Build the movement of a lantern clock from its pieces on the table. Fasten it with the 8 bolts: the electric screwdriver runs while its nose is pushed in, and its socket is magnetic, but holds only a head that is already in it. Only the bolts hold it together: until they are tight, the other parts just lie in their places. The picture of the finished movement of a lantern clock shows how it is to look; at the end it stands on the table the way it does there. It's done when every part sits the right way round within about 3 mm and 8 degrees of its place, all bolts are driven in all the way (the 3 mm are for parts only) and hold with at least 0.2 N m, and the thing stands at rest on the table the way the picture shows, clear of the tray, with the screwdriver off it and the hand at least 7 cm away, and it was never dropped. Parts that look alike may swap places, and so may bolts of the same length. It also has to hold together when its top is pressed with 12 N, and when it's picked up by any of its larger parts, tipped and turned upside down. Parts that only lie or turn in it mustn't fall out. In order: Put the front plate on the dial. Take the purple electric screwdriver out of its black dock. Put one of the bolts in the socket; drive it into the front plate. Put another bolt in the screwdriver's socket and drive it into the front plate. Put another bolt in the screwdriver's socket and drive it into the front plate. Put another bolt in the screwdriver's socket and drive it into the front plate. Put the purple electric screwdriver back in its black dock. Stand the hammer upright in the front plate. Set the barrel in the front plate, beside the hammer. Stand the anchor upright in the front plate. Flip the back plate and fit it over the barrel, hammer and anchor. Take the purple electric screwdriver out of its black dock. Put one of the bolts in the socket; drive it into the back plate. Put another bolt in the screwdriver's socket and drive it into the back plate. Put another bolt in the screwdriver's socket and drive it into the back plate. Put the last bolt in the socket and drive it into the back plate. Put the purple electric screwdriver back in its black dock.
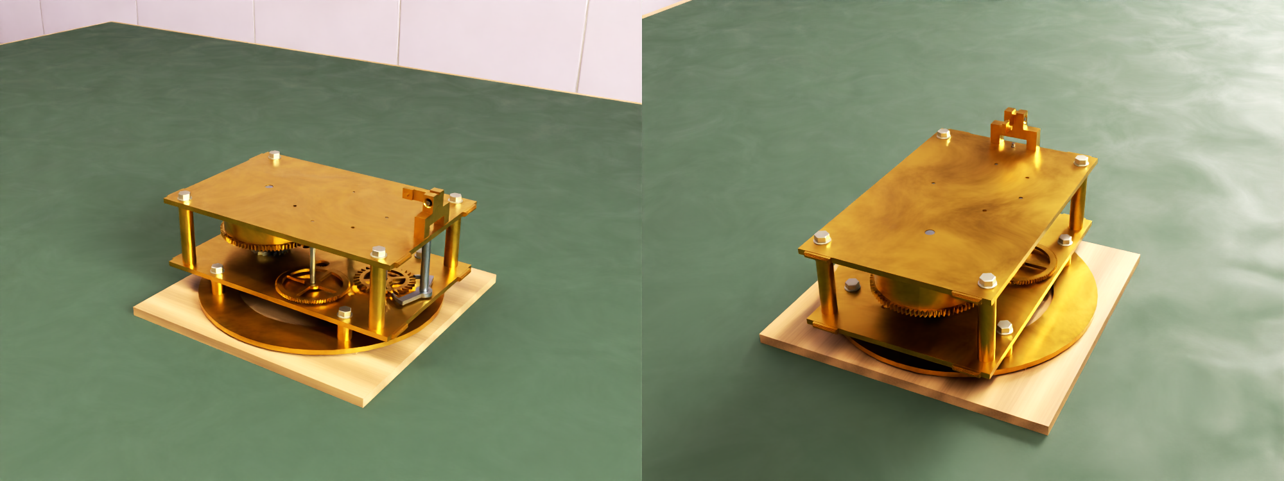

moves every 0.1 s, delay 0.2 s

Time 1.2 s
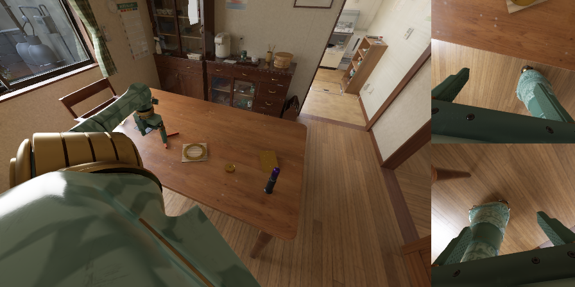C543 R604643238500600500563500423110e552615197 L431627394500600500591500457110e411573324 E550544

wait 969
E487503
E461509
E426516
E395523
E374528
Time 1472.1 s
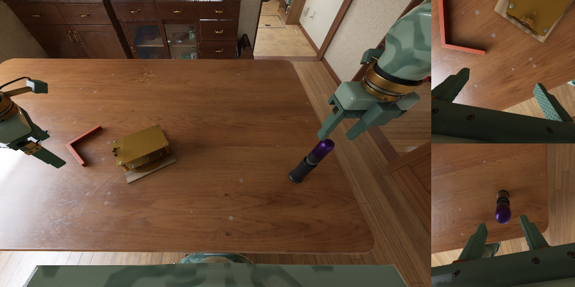C555 R569575308500600500600500499056e628521267 L393590309501600500568500427109e362539244 E500555

L493502495500507500500
hold
hold
hold
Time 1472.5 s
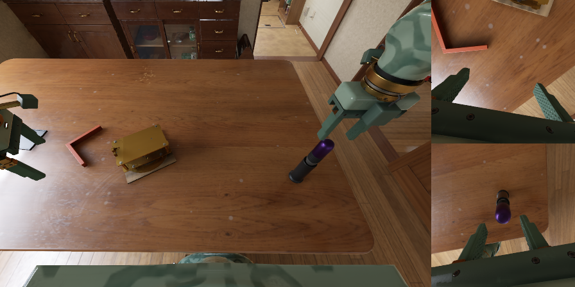C555 R569575308500600500600500499056e628521267 L387593306500600500549500413109e362534238 E500555

hold
hold
hold
hold
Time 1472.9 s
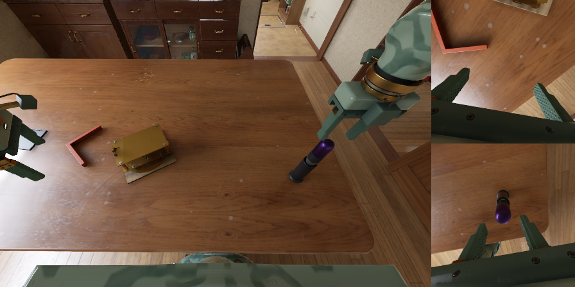C555 R569575308500600500600500499056e628521267 L387593306500600500549500413109e362534238 E500555

hold
hold
hold
hold
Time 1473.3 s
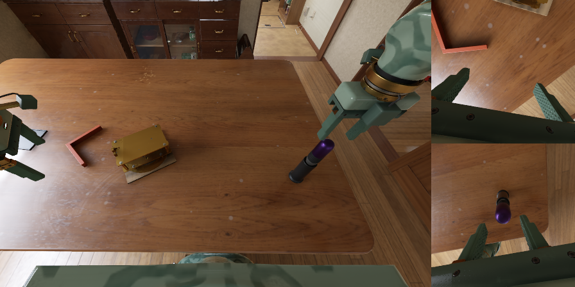C555 R569575308500600500600500499056e628521267 L387593306500600500549500413109e362534238 E500555

done
